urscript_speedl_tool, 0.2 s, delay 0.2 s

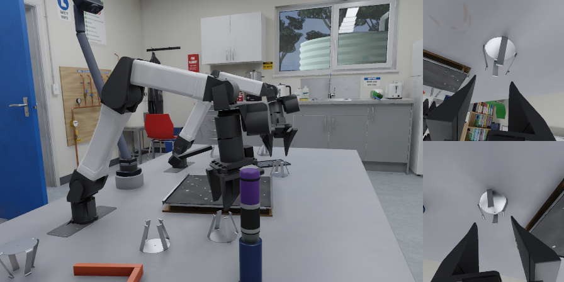R 13 256 692, 11 99 4, -36 0 93, 60. L 254 258 1203, 5 85 -53, 99 3 16, 60. Camera 344, 0 16 99, 100 3 0

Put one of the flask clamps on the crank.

speedl(in_tool([0.000, 0.000, 0.000, 0.00, -0.01, -0.01]), a=5) # right
rq_move(51) # right
speedl(in_tool([0.004, 0.001, 0.009, 0.00, 0.00, 0.00]), a=5) # left
rq_move(51) # left
